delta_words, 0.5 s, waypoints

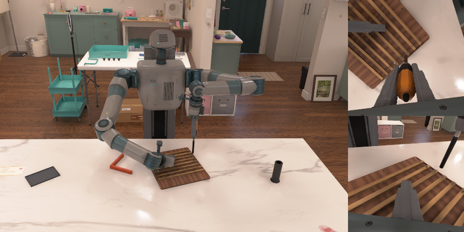R 15 985 1435, 36 46 81, 91 0 -41, 0. L 133 847 1474, 0 100 0, 24 0 97, 27. Base. Camera 1775, 1 45 89, 100 -3 0

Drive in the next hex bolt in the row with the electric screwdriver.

R down 3 away 1 tipaway 0 L left 6 down 2 away 2 close 10 B500500500
